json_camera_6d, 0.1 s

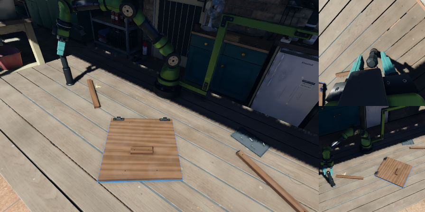R -522 -293 926, -40 79 46, -39 -60 70, 50. Camera 593, 8 -78 -62
{"arm": {"position": [-0.522, -0.293, 0.926], "rotation": [-0.829, -0.098, -0.550, -0.392, -0.600, 0.697], "gripper": 0.050}}

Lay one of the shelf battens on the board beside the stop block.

{"arm": {"position": [-0.522, -0.296, 0.924], "rotation": [-0.829, -0.098, -0.550, -0.392, -0.600, 0.698], "gripper": 0.050}}
